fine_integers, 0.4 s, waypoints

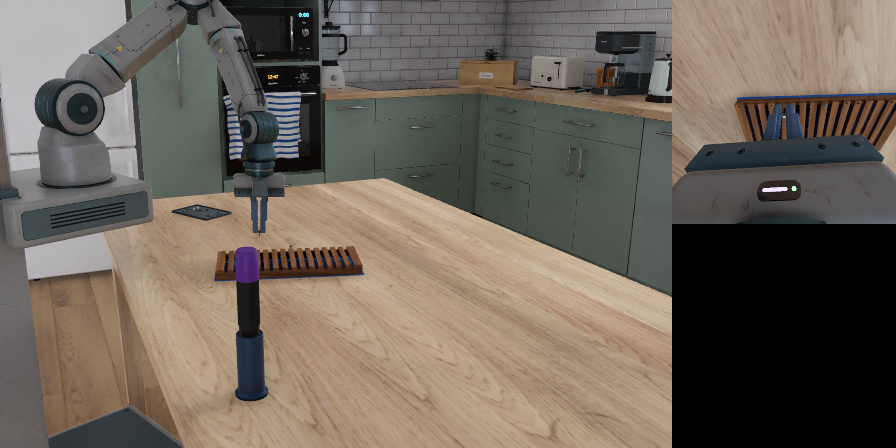R 366 -243 74, -6 -3 -100, 82 -57 -4, 6. Base. Camera -593 -1488 513, 67 69 -27, 72 -69 0
36574,-24321,7371,-27785,-14533,1103,599,0,0,0

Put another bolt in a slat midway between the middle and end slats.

35424,-25315,6291,-28119,-14249,1736,0,1,0,0
